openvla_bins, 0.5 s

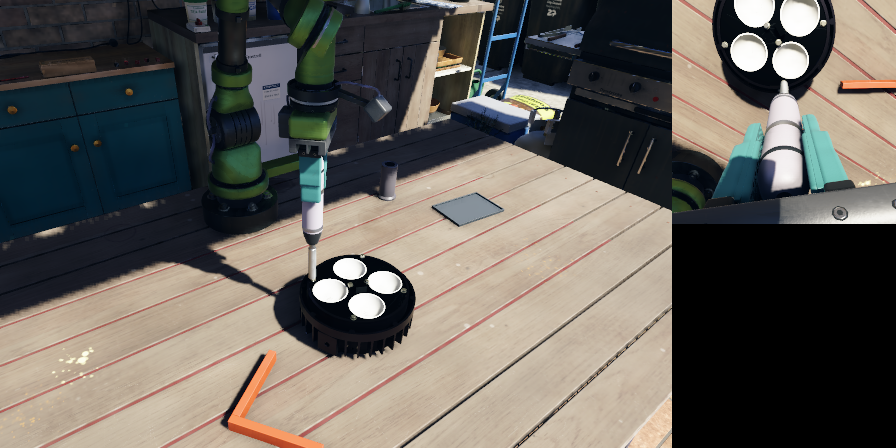R -33 -55 691, -3 83 55, -15 54 -83, 32. Camera 590, 4 -83 -55

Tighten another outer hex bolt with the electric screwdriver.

129 132 130 128 128 128 1
